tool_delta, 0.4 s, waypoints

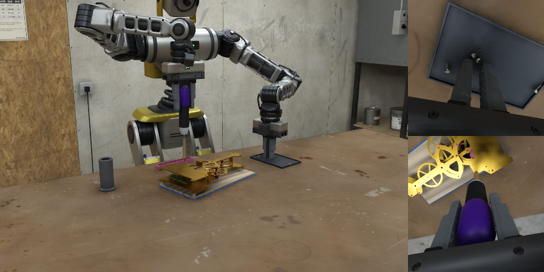R -58 220 1188, 1 100 -1, -89 0 -46, 34. L 221 432 1389, 0 100 0, 75 0 -67, 11. Base. Camera 450, 0 25 97, 100 1 0

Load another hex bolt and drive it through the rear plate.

R500500505500500500466 L500500504500500500497 B500500500
